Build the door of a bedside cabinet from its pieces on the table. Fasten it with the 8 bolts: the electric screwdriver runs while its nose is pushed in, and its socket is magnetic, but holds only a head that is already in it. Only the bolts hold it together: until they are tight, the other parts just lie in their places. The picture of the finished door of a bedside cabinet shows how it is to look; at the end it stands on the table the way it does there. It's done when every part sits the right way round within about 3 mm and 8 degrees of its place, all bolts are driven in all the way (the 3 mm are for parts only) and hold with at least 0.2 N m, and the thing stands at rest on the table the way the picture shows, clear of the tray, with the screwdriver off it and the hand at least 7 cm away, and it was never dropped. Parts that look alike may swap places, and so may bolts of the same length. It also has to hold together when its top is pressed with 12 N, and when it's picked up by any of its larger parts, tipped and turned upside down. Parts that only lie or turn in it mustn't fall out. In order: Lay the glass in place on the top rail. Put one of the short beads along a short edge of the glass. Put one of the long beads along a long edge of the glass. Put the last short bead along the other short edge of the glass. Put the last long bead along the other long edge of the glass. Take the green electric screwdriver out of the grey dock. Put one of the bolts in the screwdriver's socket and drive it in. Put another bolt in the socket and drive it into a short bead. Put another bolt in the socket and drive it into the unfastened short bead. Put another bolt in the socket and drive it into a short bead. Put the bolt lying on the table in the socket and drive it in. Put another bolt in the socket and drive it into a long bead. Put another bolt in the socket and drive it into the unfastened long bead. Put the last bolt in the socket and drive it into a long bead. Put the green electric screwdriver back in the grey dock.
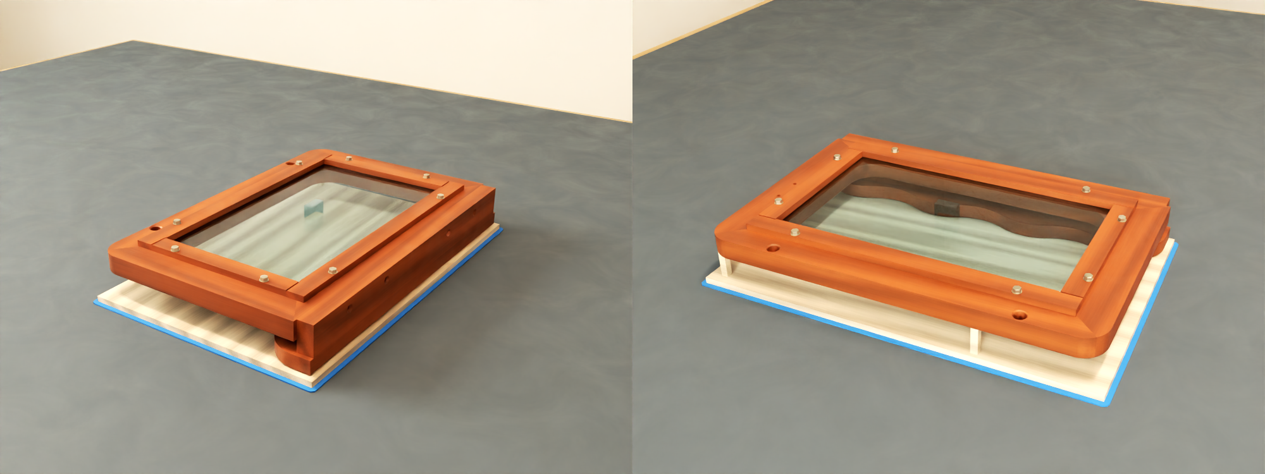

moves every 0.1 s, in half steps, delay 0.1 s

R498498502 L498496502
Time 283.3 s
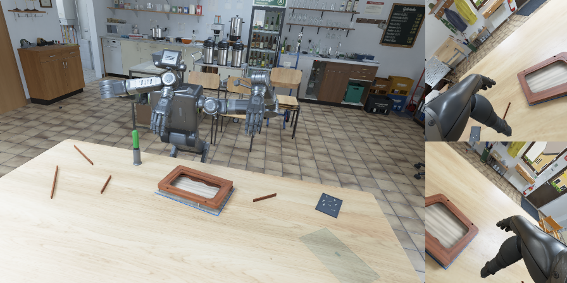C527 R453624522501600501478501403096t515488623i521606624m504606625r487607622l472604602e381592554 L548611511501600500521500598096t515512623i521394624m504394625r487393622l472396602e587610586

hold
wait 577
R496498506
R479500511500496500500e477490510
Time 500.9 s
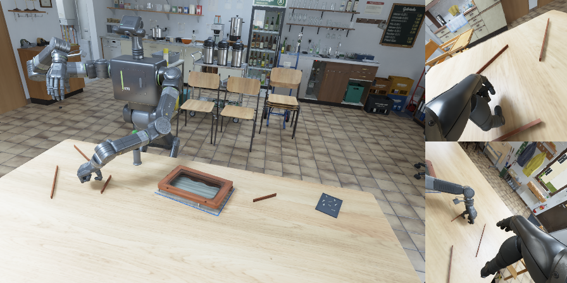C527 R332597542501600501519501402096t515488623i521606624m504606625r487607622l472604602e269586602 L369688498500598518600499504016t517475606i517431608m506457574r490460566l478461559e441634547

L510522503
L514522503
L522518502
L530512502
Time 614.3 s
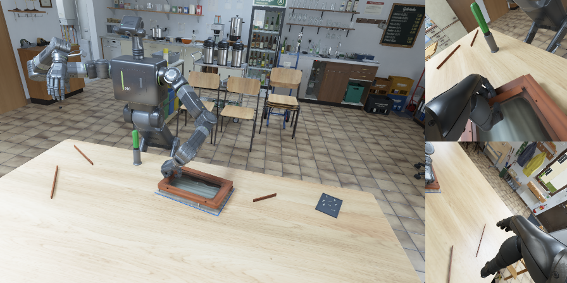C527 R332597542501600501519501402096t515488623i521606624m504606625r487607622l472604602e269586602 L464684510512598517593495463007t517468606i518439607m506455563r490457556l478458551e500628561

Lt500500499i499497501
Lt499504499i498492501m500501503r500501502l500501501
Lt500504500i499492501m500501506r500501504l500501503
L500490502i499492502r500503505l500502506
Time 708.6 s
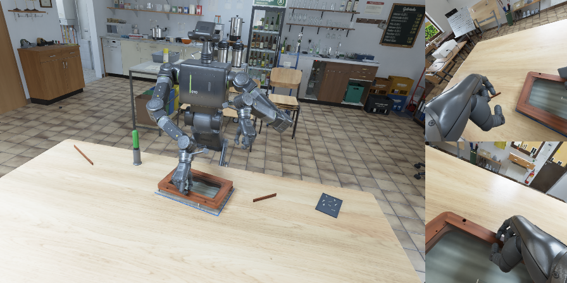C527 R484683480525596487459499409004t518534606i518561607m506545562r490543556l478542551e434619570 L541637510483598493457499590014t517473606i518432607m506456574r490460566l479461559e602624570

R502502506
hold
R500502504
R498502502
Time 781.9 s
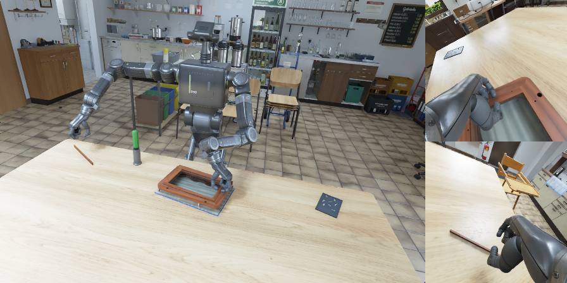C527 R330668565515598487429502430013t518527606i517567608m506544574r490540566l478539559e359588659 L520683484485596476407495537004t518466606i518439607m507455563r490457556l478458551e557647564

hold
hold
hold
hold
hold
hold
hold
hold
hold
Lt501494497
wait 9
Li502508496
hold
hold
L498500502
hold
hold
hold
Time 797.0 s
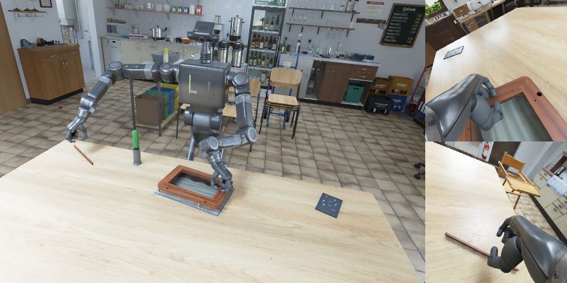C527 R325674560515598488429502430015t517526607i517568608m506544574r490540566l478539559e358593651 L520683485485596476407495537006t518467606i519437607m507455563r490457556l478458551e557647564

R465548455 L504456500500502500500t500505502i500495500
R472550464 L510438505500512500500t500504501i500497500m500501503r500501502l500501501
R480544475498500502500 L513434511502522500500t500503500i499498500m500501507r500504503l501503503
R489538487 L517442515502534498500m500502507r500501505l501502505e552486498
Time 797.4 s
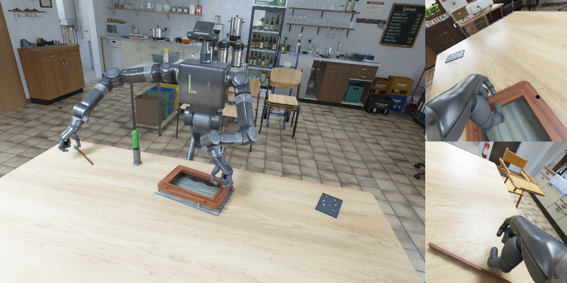C527 R319684552515598487429502429016t517526607i517568608m506544574r490540566l478539559e359600640 L521673485483596477410495543012t518472607i519433607m507456566r490458557l478460552e560645563

R496528498 L519456519502538498500m500501507r500501503l500501504
R500514500 L519468519500540498500t499501499m500500505r500499505
L519474519500542498500r500501505l500499503
L519476517500542498500m500499502r500501505
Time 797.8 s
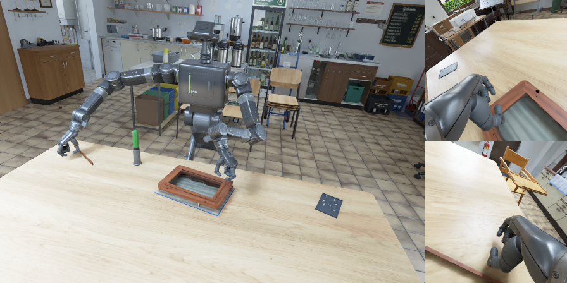C527 R318688552515598487429501429016t517526607i517568608m506544574r490540566l478539559e359602637 L524666489480596483424496565013t517473606i518433607m507457573r490459563l478460556e572643565

R502498502 L519474517502542498500r500500502l500500502
L519474517502542498500r500500501l500500501
L519476517502542498500e557476512
L519474517500540498500l500500501
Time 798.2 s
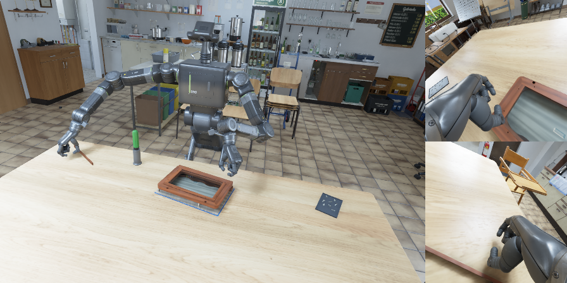C527 R318688552515598487429501429016t517526607i517568608m506544574r490540566l478539559e359602637 L527662493478597490445496584013t517473606i518433607m507456574r490460566l478460558e582640567

L519474519500540498500
L519476519500540500500l501501501
L519476519500542500500
L519476517500542498500
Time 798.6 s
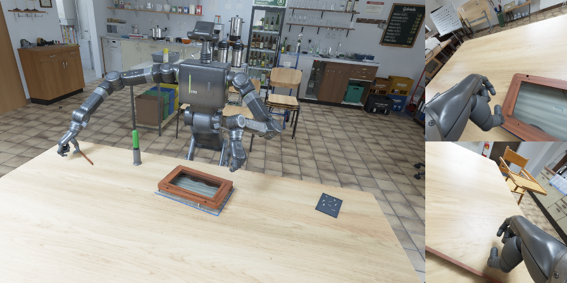C527 R318688552515598487429501429016t517526607i517568608m506544574r490540566l478539559e359602637 L530657496477597496470497595013t517473606i518433607m507456574r490460566l479461559e592635570

L517476517500542498500
L519476517500540498500
L521476517498540498500
L521476517498540498500
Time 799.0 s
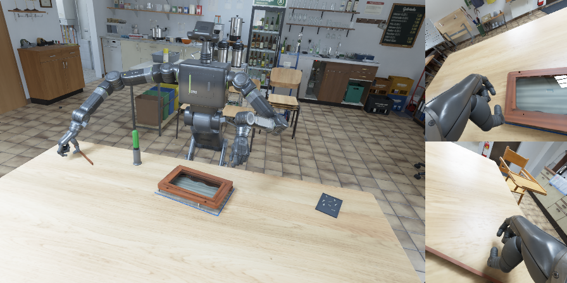C527 R318688552515598487429501429016t517526607i517568608m506544574r490540566l478539559e359602637 L534652500479598502500498600013t517473606i518433607m507456574r490460566l479461559e601629573

L519474517498542500500
L519474519500542500500
L519474519500542498500
L517476517500540498500
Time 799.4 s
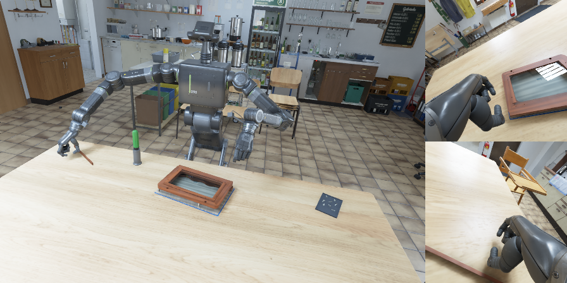C527 R318688552515598487429501429016t517526607i517568608m506544574r490540566l478539559e359602637 L536648504481598507524498597013t517473606i518433607m507456574r490460566l479461559e607623576

L517474517498540498500
L515474517498540500500
L517474517498542500500
L517474517498542500500
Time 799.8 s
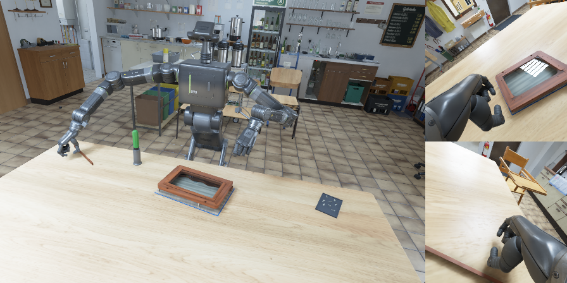C527 R318688552515598487429501429016t517526607i517568608m506544574r490540566l478539559e359602637 L539644507484598510549499587013t517473606i518433607m507456574r490460566l479461559e611618577

L517474517498542500500
L517476519498540498500
L515478517498538498500
L513482515498532500500
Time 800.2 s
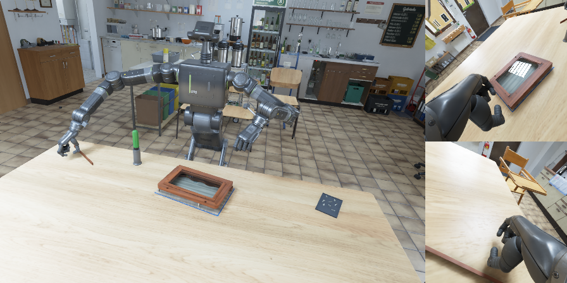C527 R318688552515598487429501429016t517526607i517568608m506544574r490540566l478539559e359602637 L543639511489599513573499569013t517473606i518433607m507456574r490460566l479461559e613615578

L511486511500526500500
L508492507
hold
L502500502
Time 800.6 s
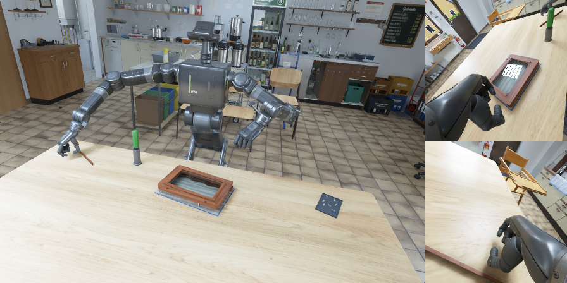C527 R318688552515598487429501429016t517526607i517568608m506544574r490540566l478539559e359602637 L544637512490599514578499562013t517473606i518433607m507456574r490460566l479461559e613614577

hold
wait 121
R502504500498500502500
R504514500496500506500
R508522503494500506500
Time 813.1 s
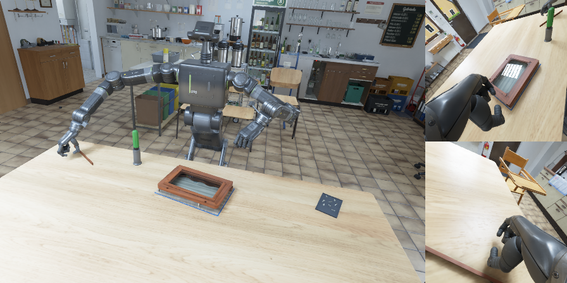C527 R319690552513598485429498429016t517526607i517568608m506544574r490540566l478539559e359603637 L544638512490599514578499562013t517473606i518433607m507456574r490460566l479461559e613614577

R512522507
R515518513
R519512519
R522504524
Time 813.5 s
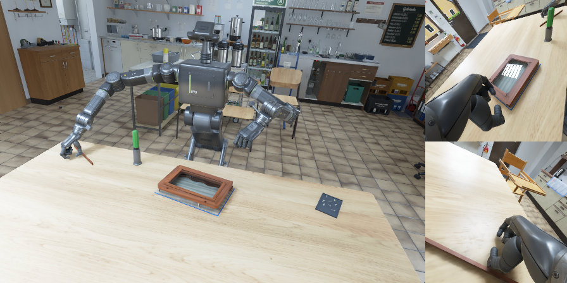C527 R321693554512598484429497429016t517526607i517568608m506544574r490540566l478539559e359603639 L544638512490599514578499562013t517473606i518433607m507456574r490460566l479461559e613614577

R528500526
R530496528
R532498532
R530496532
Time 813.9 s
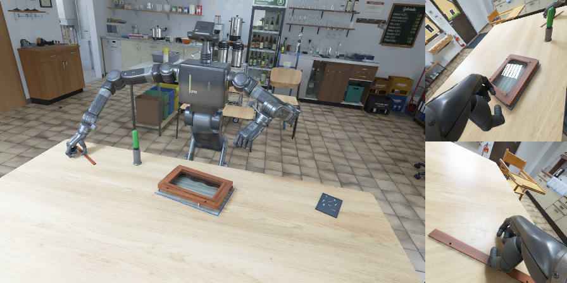C527 R326693559512598483429497430016t517526607i517568608m506544574r490540566l478539559e359601645 L544638512490599514578499562013t517473606i518433607m507456574r490460566l479461559e613614577

R528498528
R525498522
R521500517
R515502513
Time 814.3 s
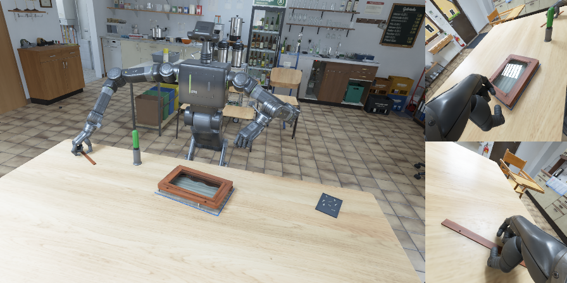C527 R331693564512598483429497430016t517526607i517568608m506544574r490540566l478539559e359599650 L544637512490599514578499562013t517473606i518433607m507456574r490460566l479461559e613614577

R509506509
R504508504
R502508500
R500506500
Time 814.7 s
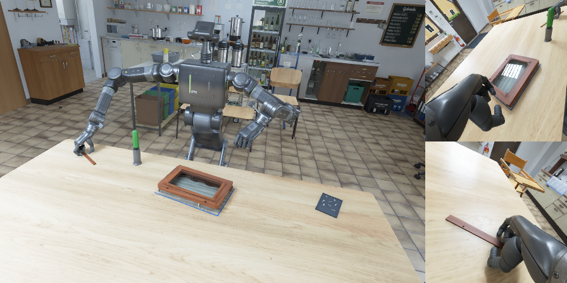C527 R332695565512598483429497429016t517526607i517568608m506544574r490540566l478539559e359600650 L544637512490599514578499562013t517473606i518433607m507456574r490460566l479461559e613614577

R500504500
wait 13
Rt500499501
hold
hold
hold
hold
hold
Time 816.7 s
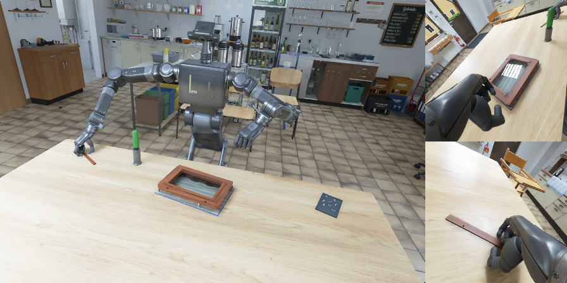C527 R332695565512598483429497430016t517526606i517568608m506544574r490540566l478539559e359600650 L544637512490599514578499562013t517473606i518433607m507456574r490460566l479461559e613614577

hold
hold
Rt499499501
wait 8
Rt500500501
hold
hold
hold
hold
hold
hold
Ri500499500
Rt500501500
R498506500t500503499i500497499m500500499r500500499
Rt501506498i501495498m500500497r500500497l501500497
R498506500t500508498i501493497
R498504500t500507499i501494498m500500497r500500497l501501497
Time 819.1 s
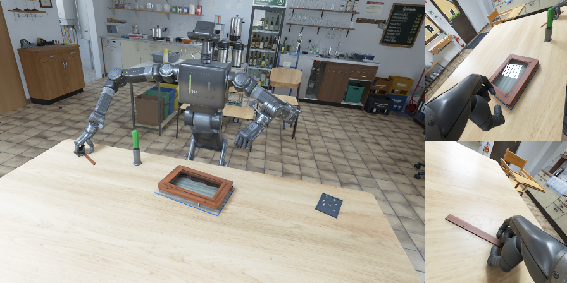C527 R332695565512598483429497430008t518530605i518563606m506544571r490540563l479539557e359600650 L544638512490599514578499562013t517473606i518433607m507456574r490460566l479461559e613614577

Rt500505499m500500497r500500497l501501497
Ri500497500m500500497
Rt501504499i501496499m500500497r500500497l500500498
Rt501505499i501495499m500500497r500501497l500500498
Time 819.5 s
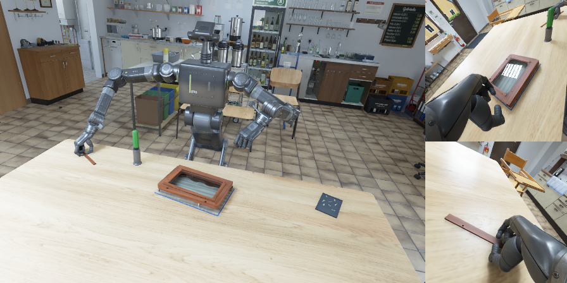C527 R331695565512598483429497430005t518533604i518561606m506544568r490540560l479540554e359600650 L544637512490599514578499562013t517473606i518433607m507456574r490460566l479461559e613614577

Rt501506499i501494499m500500497l500500498
Rm500500497r500501498l500501498
Rt500506498i501494498r500501498
R502498500m500501498l500501499
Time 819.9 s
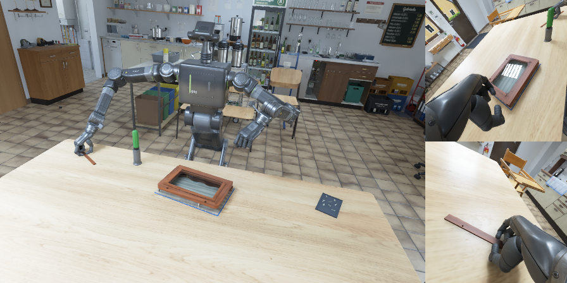C527 R331695565512598483429497430004t518533605i519560607m506544564r490541557l479541552e359600650 L544637512490599514578499562013t517473606i518433607m507456574r490460566l479461559e613614577

R502490500r500501499l500501499
R502474500t500507497i501493497r500501499
R500456500
R500436500r500501499
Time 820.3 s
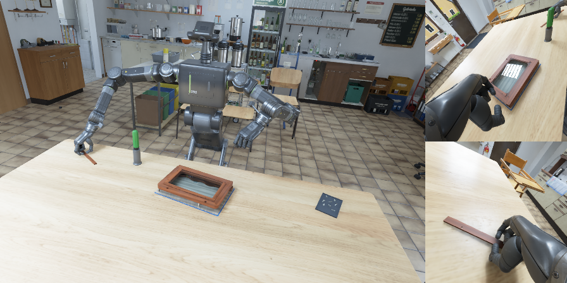C527 R331691565512598484429497430004t518533606i519560607m506545563r490542556l478542551e358597651 L544638512490599514578499562013t517473606i518433607m507456574r490460566l479461559e613614577

R502424498
R500416498
R500416500
R500424500
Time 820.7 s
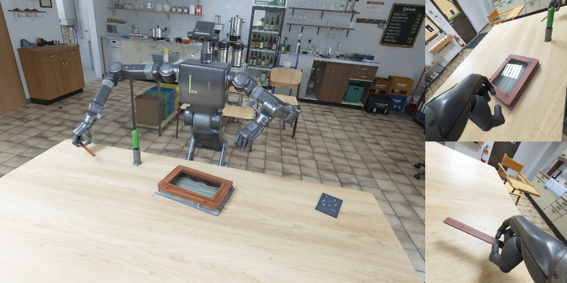C527 R331674565512598483429497430004t517533606i519560607m506545563r490543556l478542551e358590657 L544637512490599514578499562013t517473606i518433607m507456574r490460566l479461559e613614577

R502434500
R502448498
R502460498
R502474498
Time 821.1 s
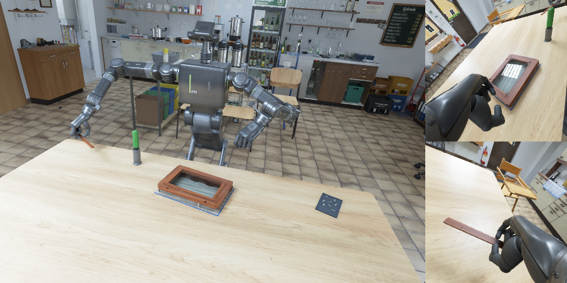C527 R331666565512598483429497430004t517533606i519560607m506545563r490543556l478542551e359587660 L544637512490599514578499562013t517473606i518433607m507456574r490460566l479461559e613614577

hold
hold
R500498500
hold
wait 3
